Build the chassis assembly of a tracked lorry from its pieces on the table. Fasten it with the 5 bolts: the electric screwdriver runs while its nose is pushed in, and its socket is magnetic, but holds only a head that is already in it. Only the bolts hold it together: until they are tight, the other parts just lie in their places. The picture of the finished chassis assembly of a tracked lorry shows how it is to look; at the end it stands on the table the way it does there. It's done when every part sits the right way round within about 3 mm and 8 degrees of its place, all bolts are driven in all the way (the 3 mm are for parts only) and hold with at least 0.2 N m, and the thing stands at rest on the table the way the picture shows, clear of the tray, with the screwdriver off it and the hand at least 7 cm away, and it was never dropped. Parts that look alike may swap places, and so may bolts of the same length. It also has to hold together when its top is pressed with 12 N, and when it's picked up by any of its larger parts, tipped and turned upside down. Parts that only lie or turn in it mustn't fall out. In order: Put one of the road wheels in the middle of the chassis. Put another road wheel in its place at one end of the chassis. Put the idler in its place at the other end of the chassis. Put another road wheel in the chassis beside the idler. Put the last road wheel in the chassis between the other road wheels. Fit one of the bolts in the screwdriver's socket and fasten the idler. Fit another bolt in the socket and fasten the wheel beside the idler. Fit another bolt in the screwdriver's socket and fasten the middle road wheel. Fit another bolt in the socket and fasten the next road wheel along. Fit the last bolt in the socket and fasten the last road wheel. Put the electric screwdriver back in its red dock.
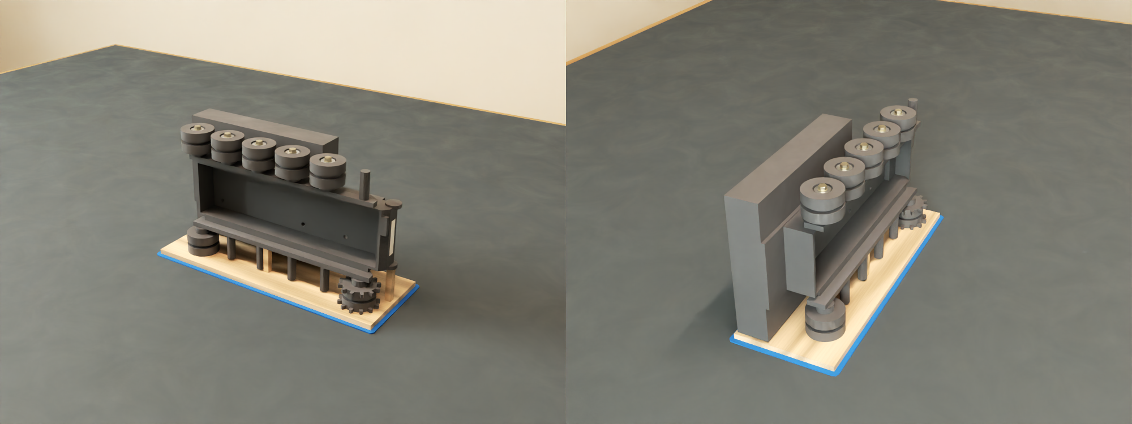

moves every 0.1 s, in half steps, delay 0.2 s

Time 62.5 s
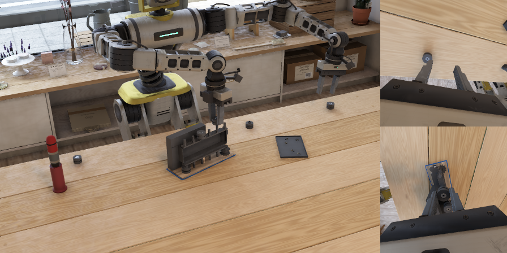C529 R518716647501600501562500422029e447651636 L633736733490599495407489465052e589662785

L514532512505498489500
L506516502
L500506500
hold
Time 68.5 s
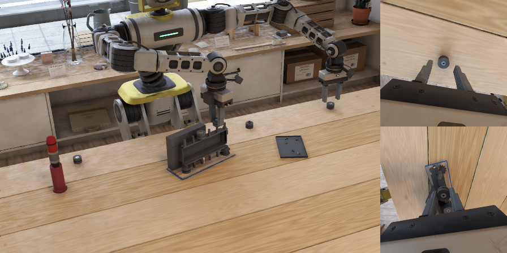C529 R518719647500600501563500423029e447652636 L638743736499600500407499464052e590663784

R500518500500474500500
R500518500500478500500
R502520501500498500500
R500514500500518500500
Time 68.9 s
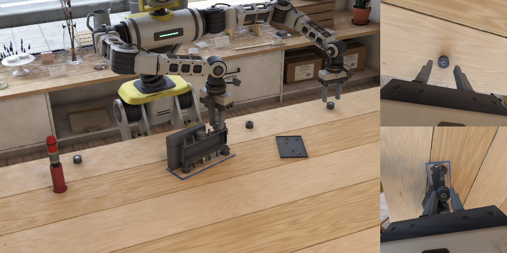C529 R518722647501600501574500433029e448654636 L638743736500600500407499464052e590663784

R499510502500528500500
R497514501500528500500
R498516499500528500500
R498518499500530500500
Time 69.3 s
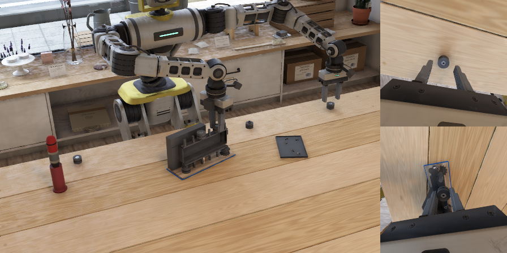C529 R518724647501600500566500425029e448655636 L638743736500600500407500464052e590663784

R498518499502530501500
R500518500502522501500
R500518500500502500500
R499516502500484500500
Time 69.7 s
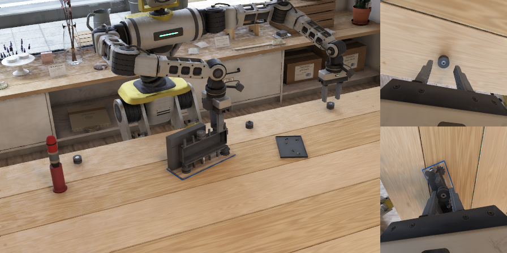C529 R518724647501600501548500412029e448655636 L638743737500600500407500464052e590663784

R499514502500474500500
R497512501500474500500
hold
R500510500502494501500
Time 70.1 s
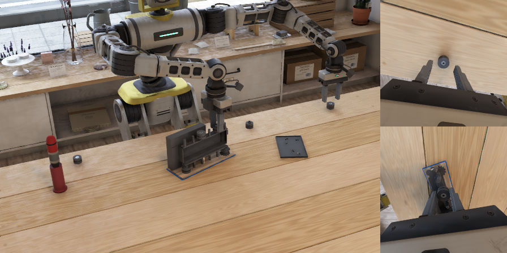C529 R518724647501600500559499419029e448655636 L638743736500600500407500464052e590663784

hold
hold
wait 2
Re495538497
Le501500498
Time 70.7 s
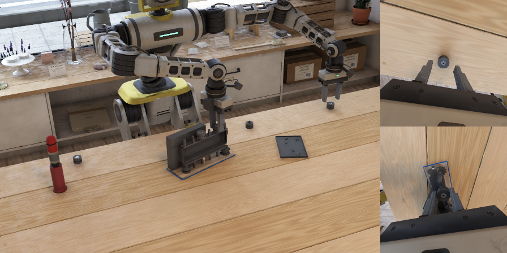C529 R518724647501600500563500422029e448656636 L638743736500600500407500464052e590663784

hold
hold
hold
hold
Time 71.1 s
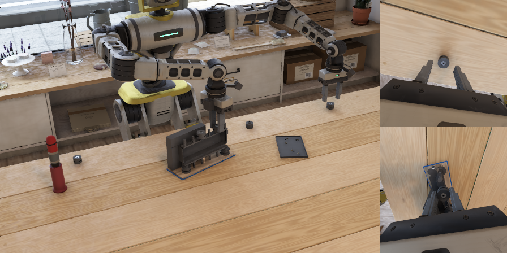C529 R518724647501600500563500422029e447659636 L638743736499600500407499464052e590663784

L501500498
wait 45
R500510500500500500515 L500504500
R500510500500500500510 L500510500
R500504500 L501520498
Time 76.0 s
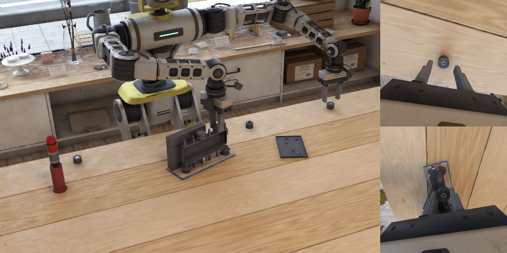C529 R518724647501600500563500422038e447659636 L638743736500600500407500464052e590663784

R500492500 L503528499
R500482500 L502530501
R500470500 L499526502
R491458496500504500500 L498516499500500500460
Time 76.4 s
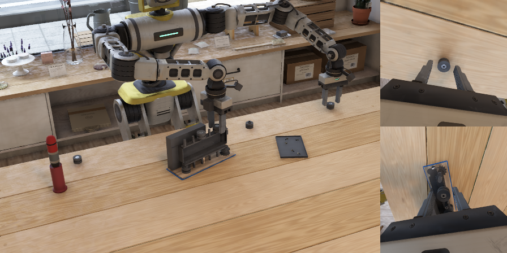C529 R518723647501600500563500422039e447659636 L638749736499600500407499464052e591663781

R472450491500508500500 L498506499500500500460
R449452483500512500513 L500500500500500500463
R427464473500516500500
R408480469502518501500
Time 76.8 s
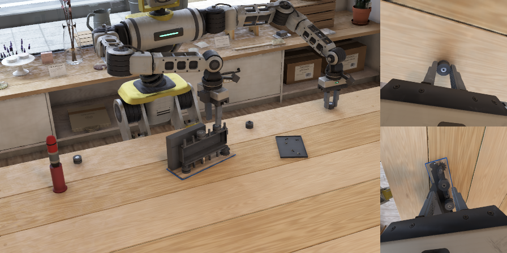C529 R512713645501600500559499419052e441653634 L638751736499600500407499464030e591663780

R398492469501518503500
R395502474499520502500
R393508480500520500500
R391512484502520501500
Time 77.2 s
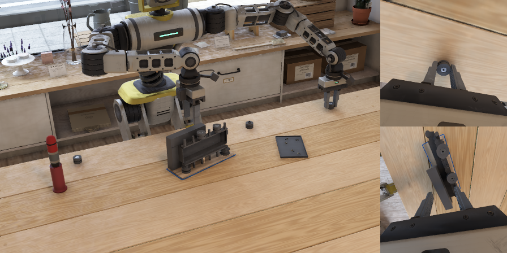C529 R494711640501600500549500413052e425652632 L638751736499600500407499464030e591663780

R392516487501518503500
R392516489501518503500
R393516492500520500500
R392520497500520500500
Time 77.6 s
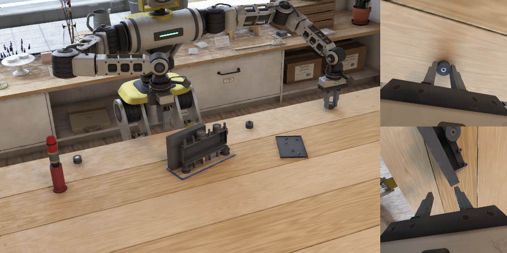C529 R468714636501600500534500406052e396655636 L638751736499600500407499464030e591663780

R393522499501520503500
R394524502501518503500
R394524505500518500500
R395526510500520500500
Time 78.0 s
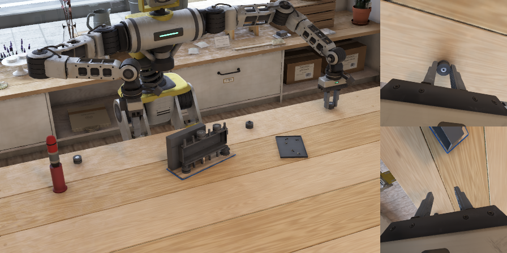C529 R445718636500600500519500402052e374659648 L638751736499600500407499464030e591663780

R398528514501520503500
R398530517501520503500
R397532519500520500500
R400538521500520500500e452508607
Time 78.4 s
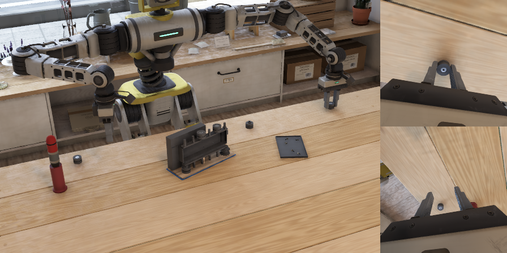C529 R425723638500600500507500400052e360661663 L638751736499600500407499464030e591663780

R405544524500518500500
R415552524500518500500
R428558522499516502500e486498562
R450556518501512503500 Le501496498
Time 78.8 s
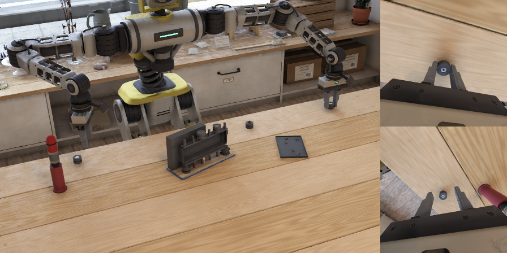C529 R402734644501600500491500400052e349662689 L638751736499600500407499464030e591664781

R475542510502508501500e498500513
R491526503500504500500 Le502494497
R497512501e499506502
Le502494497
